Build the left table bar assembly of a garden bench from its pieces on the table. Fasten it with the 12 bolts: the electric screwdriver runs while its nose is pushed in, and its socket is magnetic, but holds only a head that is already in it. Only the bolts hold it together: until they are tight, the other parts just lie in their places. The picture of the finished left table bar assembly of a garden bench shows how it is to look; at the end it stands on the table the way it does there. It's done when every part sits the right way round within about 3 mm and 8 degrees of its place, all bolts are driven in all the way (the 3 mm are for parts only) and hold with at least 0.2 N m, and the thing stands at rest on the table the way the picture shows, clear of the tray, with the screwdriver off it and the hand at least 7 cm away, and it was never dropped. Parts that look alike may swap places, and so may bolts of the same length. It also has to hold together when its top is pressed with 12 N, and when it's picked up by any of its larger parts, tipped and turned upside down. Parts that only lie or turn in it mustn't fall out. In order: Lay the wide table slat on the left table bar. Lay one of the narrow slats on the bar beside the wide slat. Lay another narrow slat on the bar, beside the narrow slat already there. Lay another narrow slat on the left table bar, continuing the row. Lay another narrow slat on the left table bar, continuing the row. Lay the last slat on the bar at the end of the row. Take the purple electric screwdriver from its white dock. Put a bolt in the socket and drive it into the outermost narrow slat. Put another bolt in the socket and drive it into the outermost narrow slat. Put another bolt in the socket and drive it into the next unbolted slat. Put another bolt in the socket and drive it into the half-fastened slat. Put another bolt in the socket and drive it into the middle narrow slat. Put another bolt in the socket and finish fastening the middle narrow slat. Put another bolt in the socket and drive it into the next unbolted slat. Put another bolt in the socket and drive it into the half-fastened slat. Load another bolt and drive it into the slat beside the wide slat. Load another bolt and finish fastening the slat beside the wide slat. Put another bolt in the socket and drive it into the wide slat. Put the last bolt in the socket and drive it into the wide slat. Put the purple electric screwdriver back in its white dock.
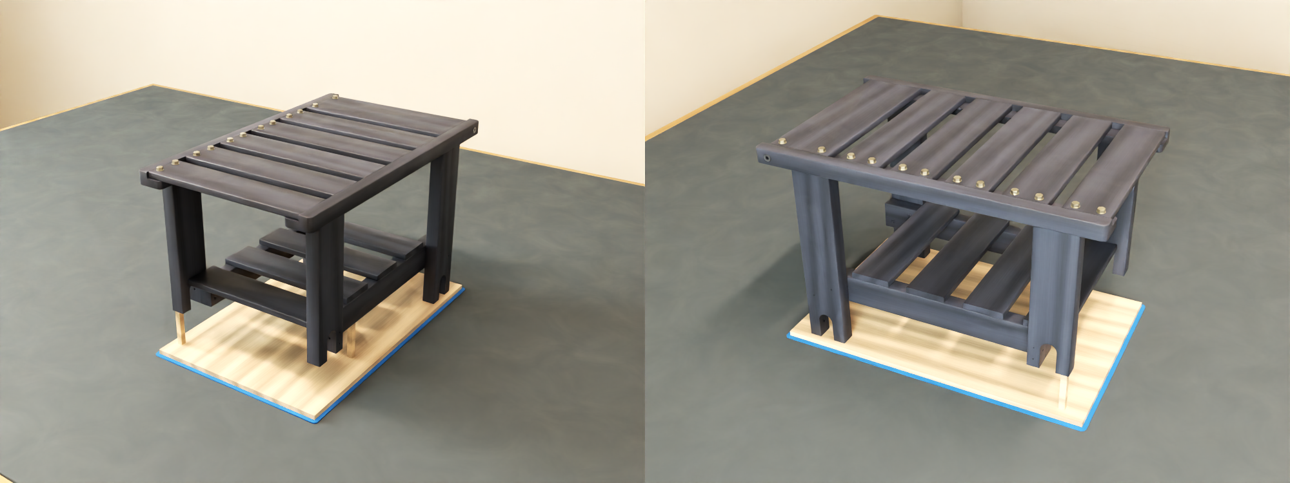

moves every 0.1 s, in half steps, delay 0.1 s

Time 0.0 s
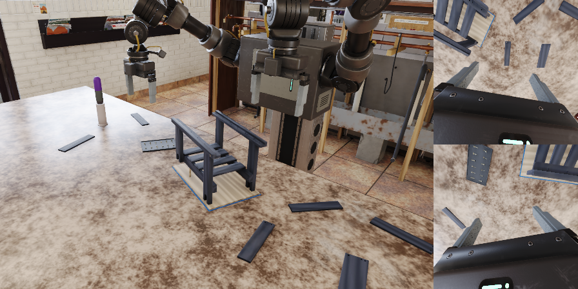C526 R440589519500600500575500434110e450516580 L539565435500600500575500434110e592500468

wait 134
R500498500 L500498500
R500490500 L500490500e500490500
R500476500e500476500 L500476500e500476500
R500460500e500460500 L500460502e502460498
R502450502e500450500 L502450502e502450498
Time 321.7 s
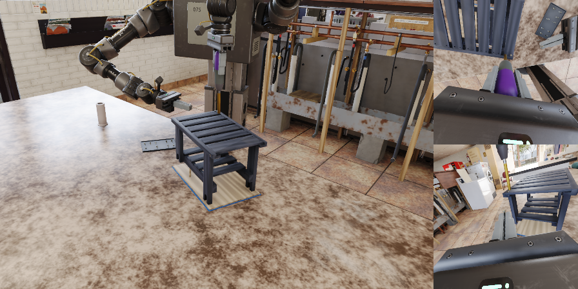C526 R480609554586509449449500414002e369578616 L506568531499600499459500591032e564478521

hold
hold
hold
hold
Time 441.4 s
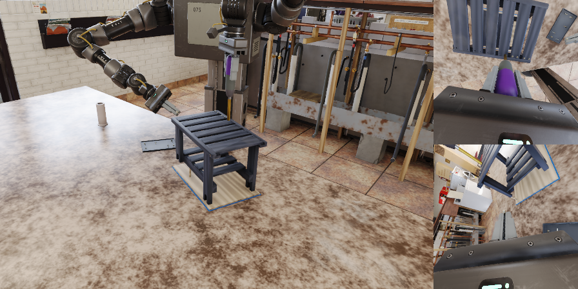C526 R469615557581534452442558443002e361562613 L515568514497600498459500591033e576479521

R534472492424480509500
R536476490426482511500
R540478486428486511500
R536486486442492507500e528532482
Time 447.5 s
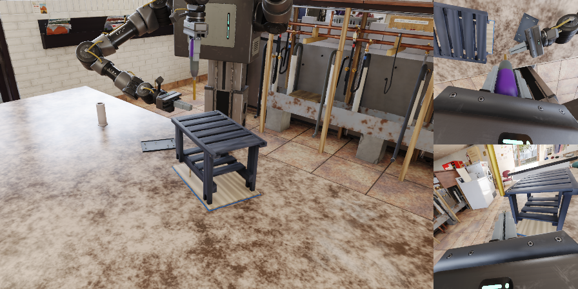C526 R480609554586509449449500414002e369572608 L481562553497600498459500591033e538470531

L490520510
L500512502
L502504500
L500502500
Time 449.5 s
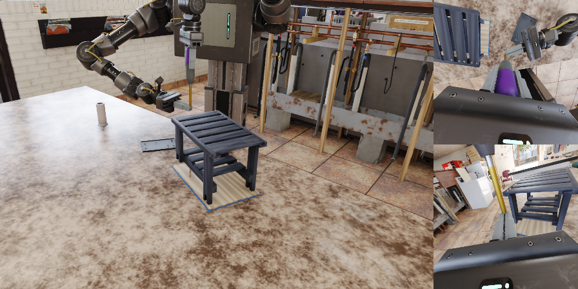C526 R480609554586509449449500414002e369572609 L479569554497600498459500591033e533474530

L502496502
L502494502
L502496502
hold
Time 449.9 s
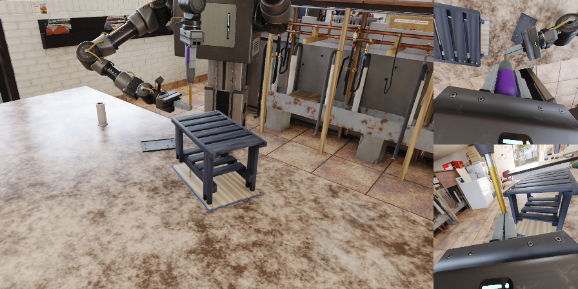C526 R480609554586509449449500414001e369572608 L480568554496600498459500591033e534474530

hold
hold
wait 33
R500500500500500500514
R500500500500500500512
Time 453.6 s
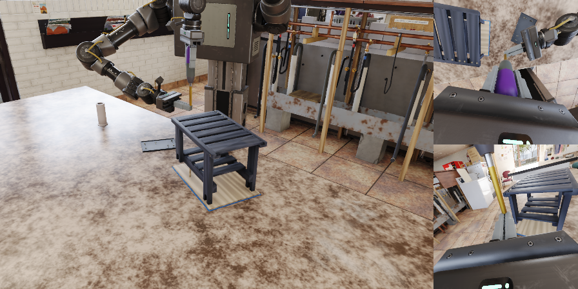C526 R480609554586509449449500414001e369572608 L480568554496600498459500591033e534474530

hold
hold
hold
R494500504504500500500 L500492500
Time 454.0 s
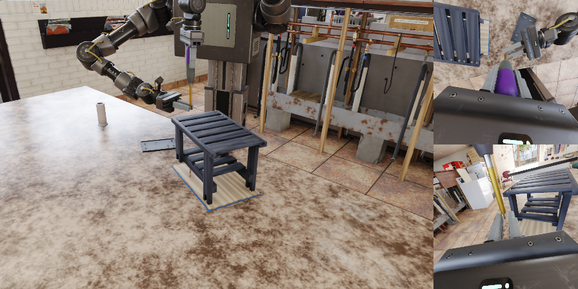C526 R480609554586509449449500414013e369572608 L480568554496600499459500591033e534474530

R484500510510502498500 L500488500
R474504514528504496500 L498478500
R468512516550506492496 L500472502
R466516512568510489500 L504468498
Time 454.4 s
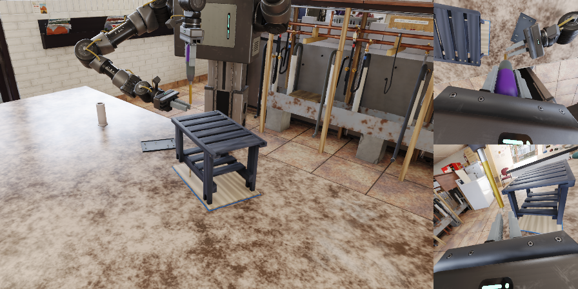C526 R476610556585515450447517417013e365569612 L479565554496600499459500591033e535472531

R468520508576516487500 L512472488
R470522504578520489500e482460498 L532472466
R472524504576522489500 L555474443
R474524502576526491500 L571480425
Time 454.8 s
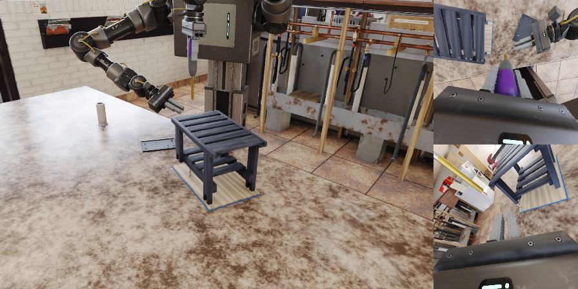C526 R469614557581533452442560444009e361562612 L485559548496600499459500591033e544469529

R476524502574530491500e492464484 L577490417e592502483
R476522500574534491500 L579492415
R476522502572536491500 L577490415
R478520502570538493500 L577488417
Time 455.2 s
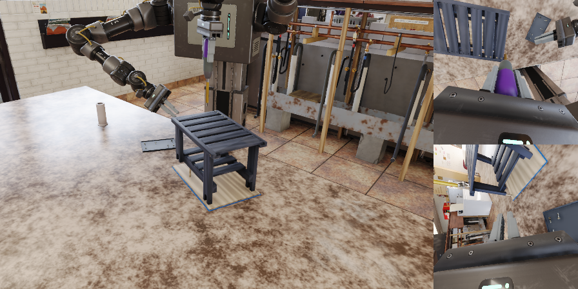C526 R465619557574551456441580493009e360555609 L500558531496600499459499591033e562471526

R478520504568542495500 L579492417
R480520502566546495500e508464464 L577500421e570512499
R480522502564548497500 L571508425
R480522500562552497500 L553516442
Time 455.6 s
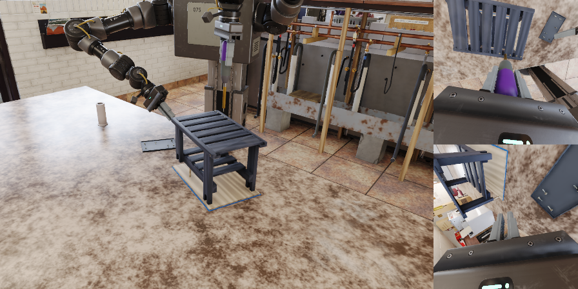C526 R460623558564567462451574546009e362549603 L514558515496600499459499591033e577474525

R478522500560554499500 L530524466
R478522502558556499500 L510522488
R476520502556558501500 L500512498
R478522504554562503500e530466448 L498504502
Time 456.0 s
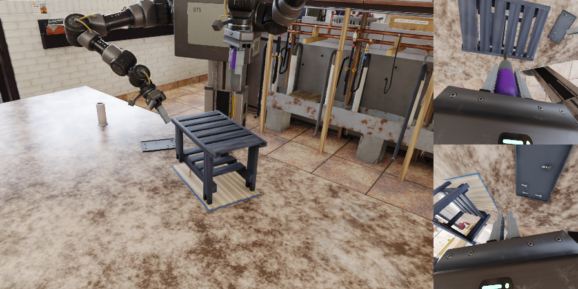C526 R456627558552580469477548585009e365543595 L518562510496600499459500591033e580477523

R480522504552564504500 L498502502
R480522502548564506500
R478522502544566506500 L498502500
R478524504542568508500e540480452 L498502500
